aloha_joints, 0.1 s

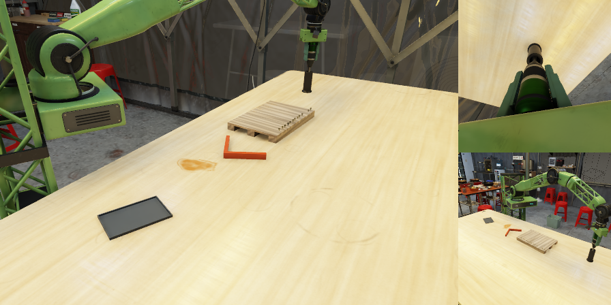R joints -8 66 48 0 65 -60, 1139 147 151, -1 0 -100, -93 38 1, 37. Torso joints 688. Base. Camera -45 -1065 506, 46 76 -45, 85 -52 0
[-0.135, 1.159, 0.840, 0.002, 1.141, -1.054, 0.36, 0.688, 0.000, 0.000, 0.000]

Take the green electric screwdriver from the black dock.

[-0.135, 1.130, 0.816, 0.002, 1.194, -1.053, 0.00, 0.688, 0.000, 0.000, 0.000]
